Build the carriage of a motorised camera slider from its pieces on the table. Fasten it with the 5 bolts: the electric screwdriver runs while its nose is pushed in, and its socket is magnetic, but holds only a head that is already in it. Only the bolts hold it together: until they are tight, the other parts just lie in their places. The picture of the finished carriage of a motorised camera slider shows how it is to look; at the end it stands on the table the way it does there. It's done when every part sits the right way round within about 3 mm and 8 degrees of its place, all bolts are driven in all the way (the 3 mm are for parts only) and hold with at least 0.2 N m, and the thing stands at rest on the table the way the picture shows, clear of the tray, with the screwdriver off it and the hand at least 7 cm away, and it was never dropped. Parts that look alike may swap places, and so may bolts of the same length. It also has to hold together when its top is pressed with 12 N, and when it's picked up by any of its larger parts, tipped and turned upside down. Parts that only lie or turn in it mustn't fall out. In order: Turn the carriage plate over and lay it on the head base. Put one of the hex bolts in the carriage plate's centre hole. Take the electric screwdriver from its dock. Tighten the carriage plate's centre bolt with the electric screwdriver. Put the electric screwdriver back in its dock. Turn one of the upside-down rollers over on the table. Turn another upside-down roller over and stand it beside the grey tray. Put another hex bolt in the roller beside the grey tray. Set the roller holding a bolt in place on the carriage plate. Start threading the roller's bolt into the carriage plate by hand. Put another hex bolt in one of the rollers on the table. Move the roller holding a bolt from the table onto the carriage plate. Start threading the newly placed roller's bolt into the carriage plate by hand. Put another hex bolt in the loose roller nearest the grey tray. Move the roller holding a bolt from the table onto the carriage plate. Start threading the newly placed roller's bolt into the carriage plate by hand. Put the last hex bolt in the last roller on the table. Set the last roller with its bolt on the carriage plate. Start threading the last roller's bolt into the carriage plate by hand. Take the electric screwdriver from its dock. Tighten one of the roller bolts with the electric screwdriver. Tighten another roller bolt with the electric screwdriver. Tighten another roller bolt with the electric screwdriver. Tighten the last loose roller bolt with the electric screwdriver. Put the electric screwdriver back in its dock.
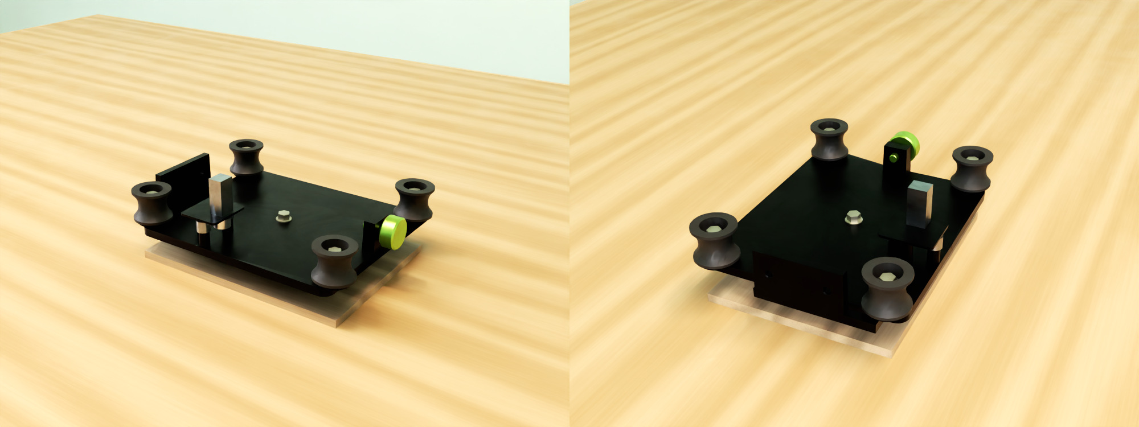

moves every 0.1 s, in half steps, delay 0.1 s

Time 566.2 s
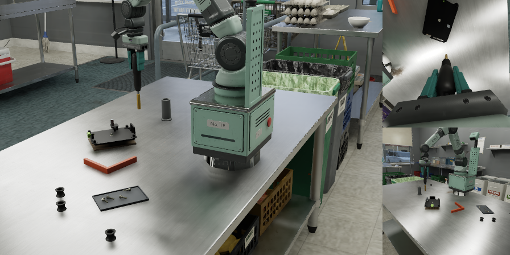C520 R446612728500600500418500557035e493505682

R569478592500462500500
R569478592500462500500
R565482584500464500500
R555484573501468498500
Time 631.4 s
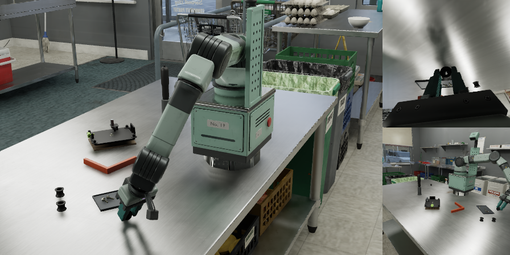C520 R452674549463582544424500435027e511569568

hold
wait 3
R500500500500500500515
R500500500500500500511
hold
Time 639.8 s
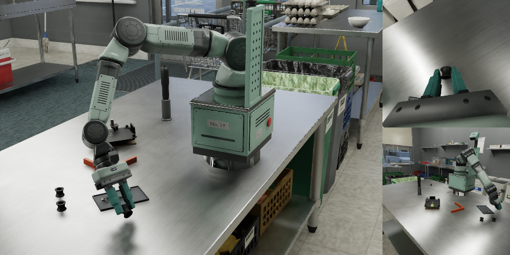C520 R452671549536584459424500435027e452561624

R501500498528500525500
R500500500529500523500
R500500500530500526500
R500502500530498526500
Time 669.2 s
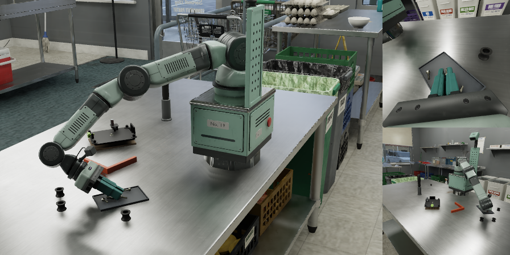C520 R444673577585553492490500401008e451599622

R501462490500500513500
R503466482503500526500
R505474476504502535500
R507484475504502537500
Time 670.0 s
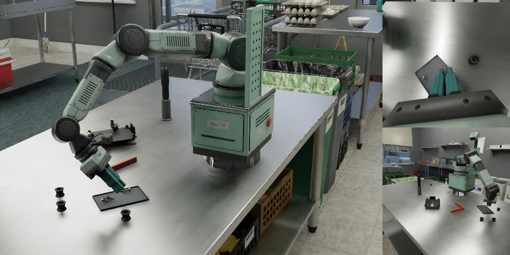C520 R446665570558581494489500401008e453562620

R509492471505500539500
R508494473505500539500
R508492473505502539500
R507494475506502537500
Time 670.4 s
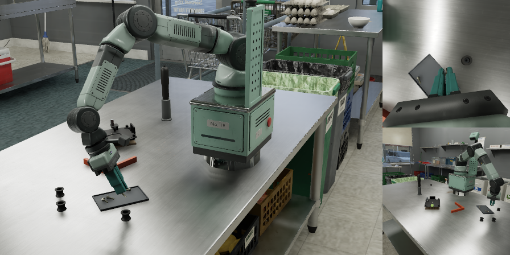C520 R448663564534594496488500401008e461549613

R510494474506500537500
R509496476506500537500
R510496474505500539500
R510496474503502539500
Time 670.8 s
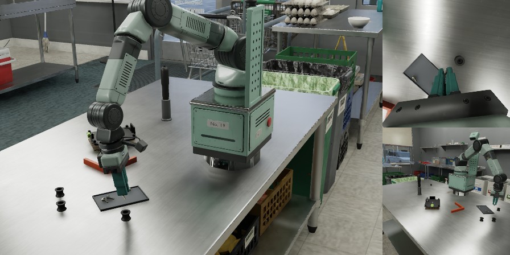C520 R450662559508600500487501401008e475540601

R509496471503502539500
R508498473505500539500
R509498471507500540500
R511500472506500537500
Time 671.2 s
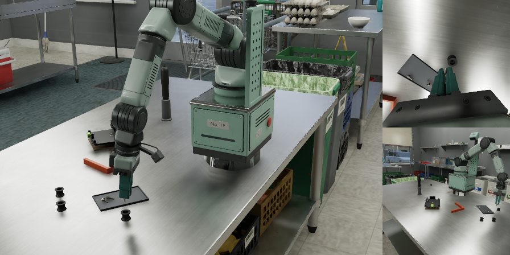C520 R451662553481598503487500401008e495538586

R507506477504502528500
R504516487503500518500
R501518496
hold
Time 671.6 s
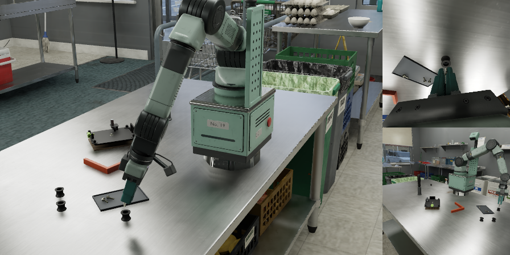C520 R453664549465593505486501401008e508542578

hold
hold
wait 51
R500504500
R500510500
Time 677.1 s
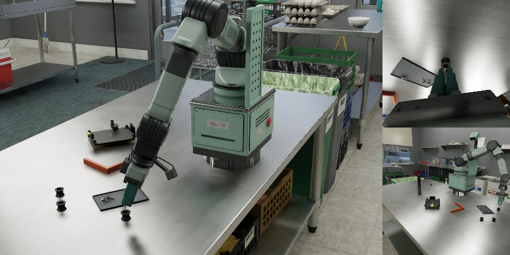C520 R453665549465593505487501401008e507543578

R500514500
R500512500
R500512500
R500512500
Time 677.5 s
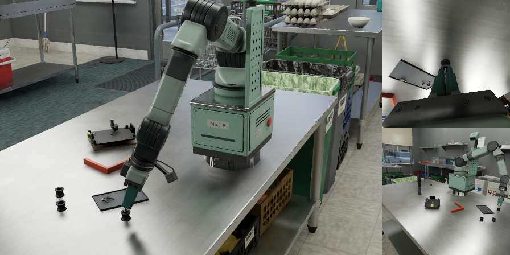C520 R453667549465593505487501401008e507545577

R500510500
R498506499
R500504500
hold
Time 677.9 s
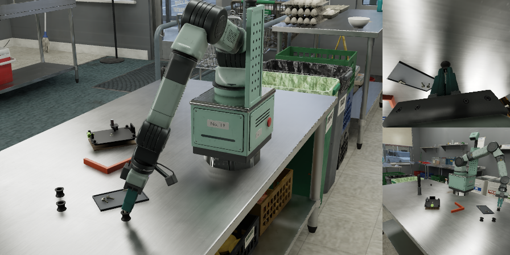C520 R453669549465593506487501401008e507546576

R502502501
R500502500
hold
hold
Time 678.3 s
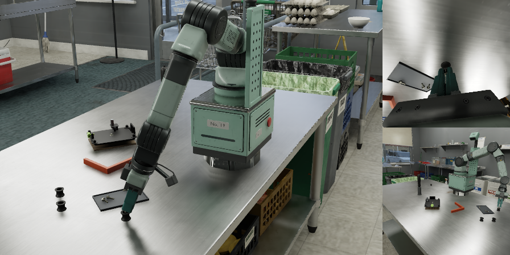C520 R453669549465593505487501401008e507546576

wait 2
R499502502
hold
R500502500
R500502500
R500504500
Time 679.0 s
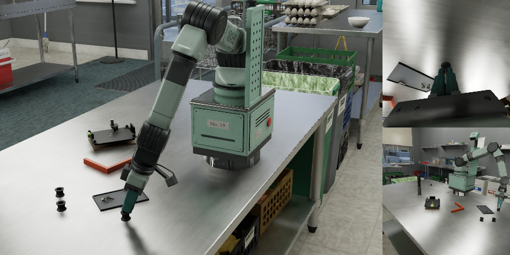C520 R453670549465593505487501401008e507547576

R500504500
R500504500
hold
R500502500
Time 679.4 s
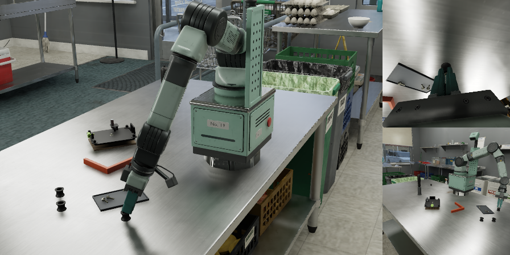C520 R453670549465593506487501401008e507547576

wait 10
R500500500500500500507
hold
hold
hold
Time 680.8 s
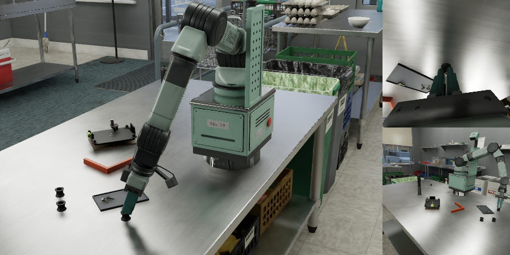C520 R453670549465593505487501401015e507547576

R500500500500500500525
R500498500499500496500
R498492499498500487500
R496492501496502478500
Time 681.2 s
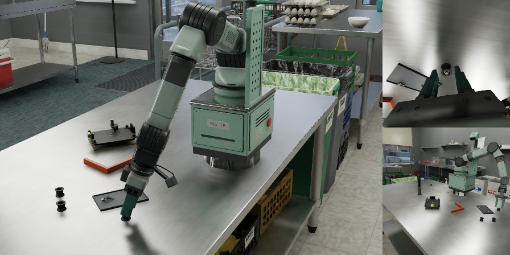C520 R453670549468595505487501401040e504546578

R494496500497500470500
R496500501495500467500
R493500502496500465500
R498500501496500472500
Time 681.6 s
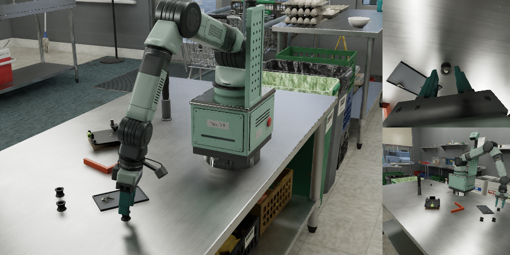C520 R452669549489599502486501401040e485545588

R498500501496500478500
R500500500498500487500
hold
hold
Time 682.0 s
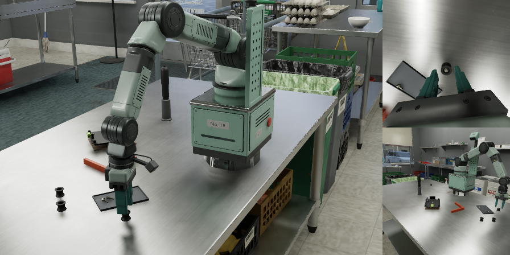C520 R451669549500600501486501401040e478547593

hold
hold
R500500500
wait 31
R500504500
R498516499
R498526499
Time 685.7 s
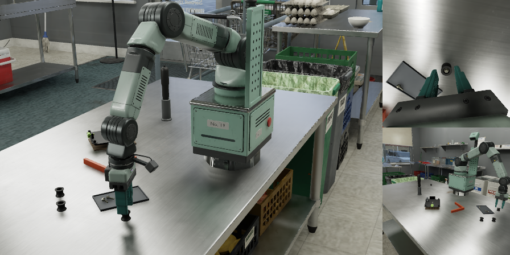C520 R451670549500600501486501401040e478548593

R498528499
R499522498
R500514500
hold
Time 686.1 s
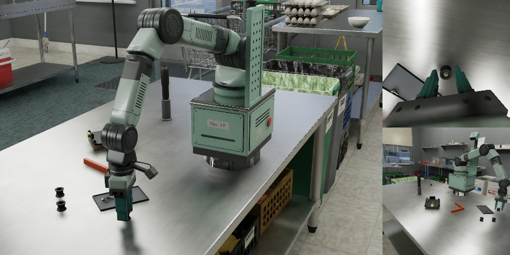C520 R451675549500600501486501401040e477552591

hold
R500500500500500500495
hold
R500500500500500500495
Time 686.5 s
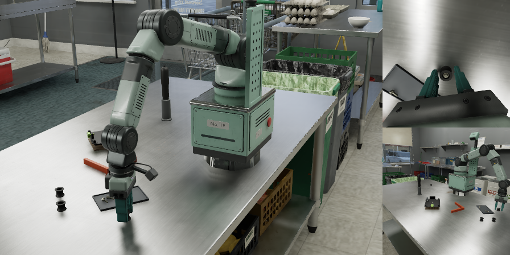C520 R451675549500600501486501401035e477552591

R500498500500500500495
hold
R500500500500500500495
hold
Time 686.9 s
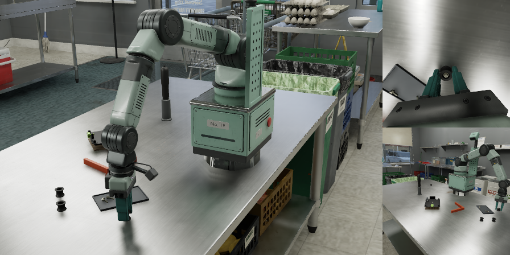C520 R451675549500600501486501401027e477552591

R500500500500500500495
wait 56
R500496500
R500480500
R495462509
R485452535500498500500
